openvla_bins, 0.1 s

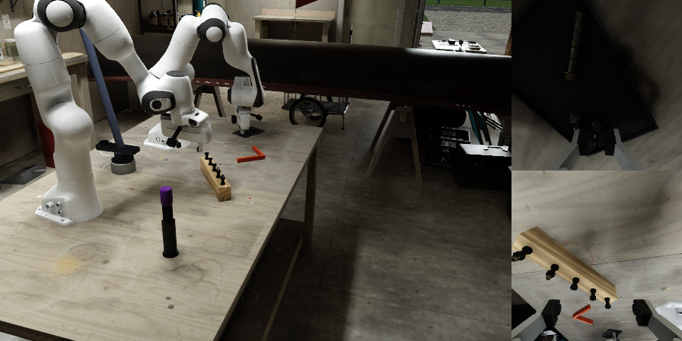R -248 -88 1617, 6 84 54, -90 -18 39, 80. L -74 -209 2287, -2 91 41, 23 40 -89, 16. Camera 1511, 2 -92 -40

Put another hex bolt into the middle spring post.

128 128 128 128 128 128 255 131 128 129 128 128 128 52
